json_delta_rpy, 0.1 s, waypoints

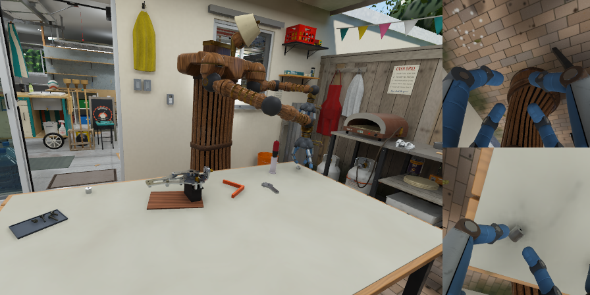R 583 196 63, 0 0 -100, -68 -74 0, 37, tips 0 -29 178, 146 0 157, 0 28 178, -146 0 158. L 385 612 275, -14 0 -99, 99 8 -14, 61, tips 0 40 179, 41 0 179, 0 -40 179, -41 0 179. Base. Camera 1142 -1274 540, -64 71 -27, 73 68 7

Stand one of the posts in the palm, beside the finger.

{"right": {"position": {"x": -2.1, "y": -2.2, "z": -12.0}, "rotation": {"roll": 0.1, "pitch": 0.0, "yaw": -0.9}, "thumb": {"thumb_x": 0.0, "thumb_y": 0.6, "thumb_z": 0.3}, "index": {"index_x": 0.1, "index_y": 0.0, "index_z": -0.1}, "middle": {"middle_x": 0.0, "middle_y": 0.1, "middle_z": 0.0}, "ring": {"ring_x": -0.6, "ring_y": 0.0, "ring_z": -0.1}}, "left": {"position": {"x": 0.1, "y": -0.1, "z": 0.0}, "thumb": {"thumb_x": 0.0, "thumb_y": -0.5, "thumb_z": -0.9}, "index": {"index_x": 0.6, "index_y": 0.2, "index_z": -0.8}, "middle": {"middle_x": -0.5, "middle_y": -0.2, "middle_z": -0.6}, "ring": {"ring_x": 0.1, "ring_y": 0.0, "ring_z": 0.1}}, "base": {"forward": 0.0, "left": 0.5, "turn_left": 0.0}}
